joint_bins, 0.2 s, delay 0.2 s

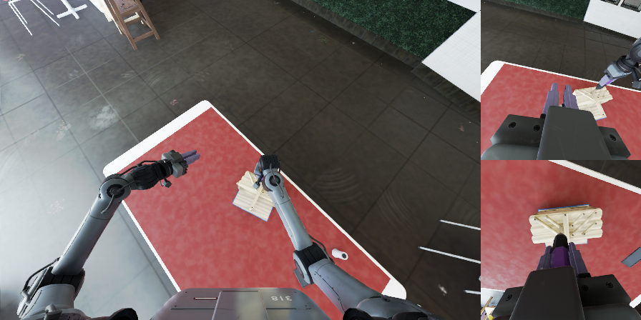R joints 5 -1 -22 90 15 -95 29, 435 -115 312, -1 0 -100, -37 -93 0, 31. L joints -4 45 -9 118 -43 -16 46, 480 190 504, 60 -60 -53, -71 -71 0, 13. Torso joints 778. Base. Head 0 69. Camera 216 0 1125, 36 0 -93, 0 -100 0

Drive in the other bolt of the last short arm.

128 128 128 127 128 129 128 58 128 128 128 128 128 128 128 36 128 128 128 128 128 128
